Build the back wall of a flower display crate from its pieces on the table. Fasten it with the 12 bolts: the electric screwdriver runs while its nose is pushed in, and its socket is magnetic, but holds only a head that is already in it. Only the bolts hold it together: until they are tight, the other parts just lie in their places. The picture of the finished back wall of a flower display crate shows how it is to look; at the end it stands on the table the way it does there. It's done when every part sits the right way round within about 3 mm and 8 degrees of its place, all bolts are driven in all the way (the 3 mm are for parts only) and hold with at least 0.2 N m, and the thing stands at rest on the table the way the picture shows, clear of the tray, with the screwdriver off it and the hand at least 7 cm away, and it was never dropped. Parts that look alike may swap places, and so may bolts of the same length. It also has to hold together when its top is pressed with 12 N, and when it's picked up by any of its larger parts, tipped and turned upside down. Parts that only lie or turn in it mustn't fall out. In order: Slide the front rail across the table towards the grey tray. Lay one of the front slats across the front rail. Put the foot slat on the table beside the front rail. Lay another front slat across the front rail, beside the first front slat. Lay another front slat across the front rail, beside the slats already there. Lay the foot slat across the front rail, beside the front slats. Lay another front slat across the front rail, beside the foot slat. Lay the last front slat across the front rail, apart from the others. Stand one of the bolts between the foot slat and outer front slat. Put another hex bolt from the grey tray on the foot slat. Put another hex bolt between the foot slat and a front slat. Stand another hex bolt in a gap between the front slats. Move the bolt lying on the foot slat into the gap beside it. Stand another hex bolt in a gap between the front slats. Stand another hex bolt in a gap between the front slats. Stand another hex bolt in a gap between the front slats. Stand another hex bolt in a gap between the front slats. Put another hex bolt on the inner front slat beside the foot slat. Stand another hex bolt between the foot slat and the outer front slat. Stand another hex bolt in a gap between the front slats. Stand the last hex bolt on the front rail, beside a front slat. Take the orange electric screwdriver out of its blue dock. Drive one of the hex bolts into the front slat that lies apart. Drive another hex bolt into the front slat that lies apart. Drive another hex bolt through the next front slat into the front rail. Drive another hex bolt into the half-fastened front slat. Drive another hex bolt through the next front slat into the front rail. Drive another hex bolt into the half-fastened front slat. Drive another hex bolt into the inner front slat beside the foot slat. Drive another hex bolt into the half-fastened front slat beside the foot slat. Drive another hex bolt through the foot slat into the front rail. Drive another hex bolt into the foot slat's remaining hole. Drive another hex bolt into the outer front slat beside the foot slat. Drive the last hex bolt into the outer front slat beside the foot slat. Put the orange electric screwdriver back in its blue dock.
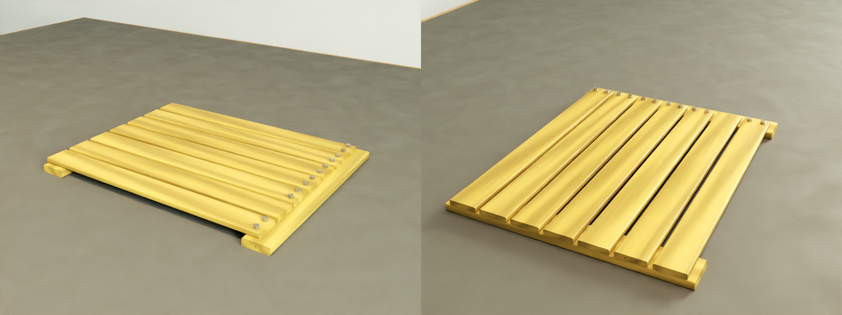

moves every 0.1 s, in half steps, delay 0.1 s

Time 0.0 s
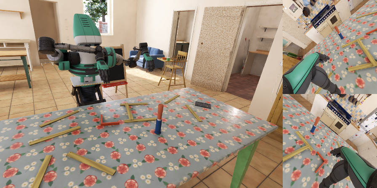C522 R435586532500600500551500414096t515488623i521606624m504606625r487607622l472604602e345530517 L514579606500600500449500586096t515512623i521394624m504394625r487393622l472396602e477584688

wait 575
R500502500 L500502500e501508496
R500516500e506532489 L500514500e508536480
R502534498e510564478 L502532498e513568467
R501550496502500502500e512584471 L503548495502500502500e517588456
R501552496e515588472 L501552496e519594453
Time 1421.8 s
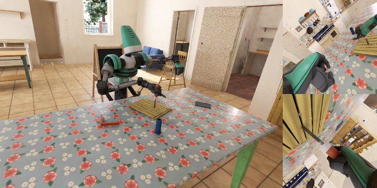C522 R543619553545509411584529545000t533578595i529610621m506534571r491530566l479528565e422616564 L594598631506596474479526594003t518466607i518440608m506457574r490460566l479461559e567584744

R494474483510500490500
R509482476509500492500
R528492470l500512480
R542500467502500500500
R548502465502500502500m499512487
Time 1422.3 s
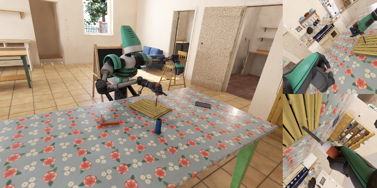C522 R545614547545511412586520547000t533578595i529610621m506534571r491530566l479528565e422614563 L594598631506596474479526594003t518466607i518440608m506457574r490460566l479461559e567584744

R549500463t500501499l499512480
R548498465
R539498473
R529498482t500500498
R514498491502498502500
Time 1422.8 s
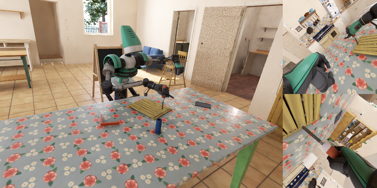C522 R558615538545512411586520546000t533578595i529610621m505534571r491530566l479529565e433614563 L594598631506597475479526594003t518466607i518440608m506457574r490460566l479461559e567584744

hold
hold
Rt500501500
Rt500501501
hold
hold
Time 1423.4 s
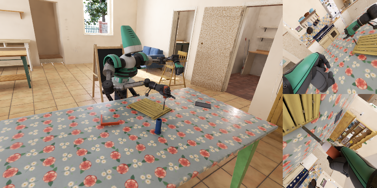C522 R560615537546512412586520547000t533578594i529610621m505534571r491530566l479529565e435613563 L594598631506596475479526594003t518466607i518440608m506457574r490460566l479461559e567584744

hold
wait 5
Rm500511487
Rl498512480
Rt499500499
hold
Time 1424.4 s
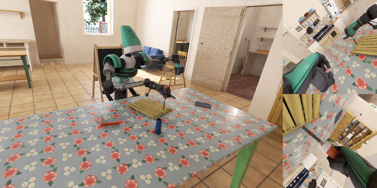C522 R560615537546512412586520547000t533578595i529610621m506534571r491530566l479528565e435613563 L594598631506596475479526594003t518466607i518440608m506457574r490460566l479461559e567584744

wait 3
Rt500501500l499512481
hold
hold
Rt501500499
Rl499512480
hold
hold
R500500500
R502502498
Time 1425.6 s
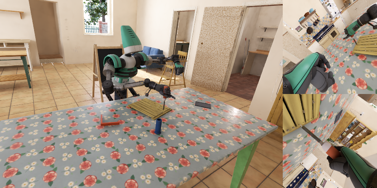C522 R560615537546512412586520547000t533578594i529610621m506534571r491530566l479528565e435613563 L594598631506596475479526594003t518466607i518440608m506457574r490460566l479461559e567584744

R502504498t499501500
R502504498
R500504498
R500504500t500501500r499513486
R500502500l500512480
